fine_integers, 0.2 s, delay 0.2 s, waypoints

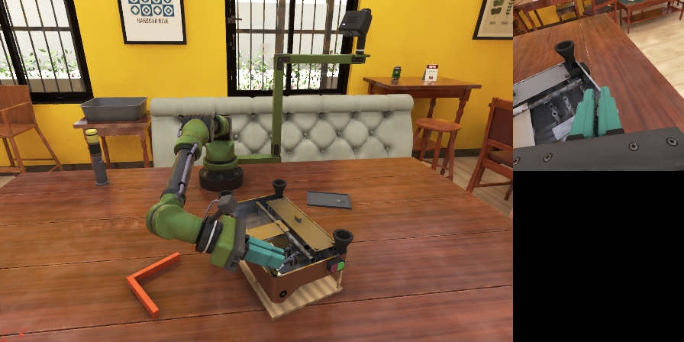R 616 95 137, 12 92 -38, 99 -13 0, 8. Camera 1075 -5 535, -90 12 -42, 13 99 1
61577,9500,13748,-16029,-14087,-10688,833

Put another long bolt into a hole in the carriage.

61673,9308,13712,-15562,-13690,-11046,0
